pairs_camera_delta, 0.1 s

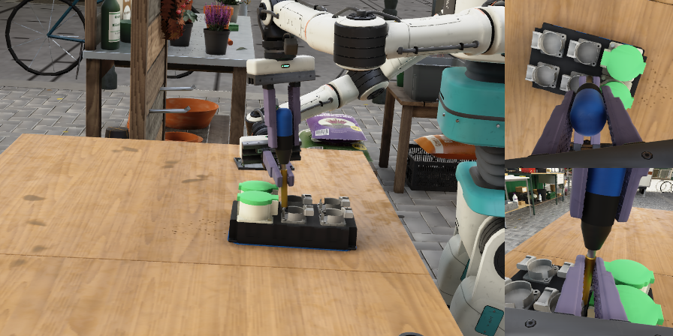R 66 23 1716, 19 46 -87, -98 8 -17, 12. L 63 -56 1697, 5 98 21, -93 12 -34, 36. Base. Camera 1363, 6 -96 -27

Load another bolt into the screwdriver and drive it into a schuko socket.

R: position x=+1 y=+0 z=-1 rotation rx=+0.3 ry=-5.3 rz=-1.5 grip=-12 | L: position x=+0 y=+1 z=-1 rotation rx=+0.7 ry=+0.2 rz=-0.5 grip=-10 | base forward=+0 left=+0 turn_left=+0.0
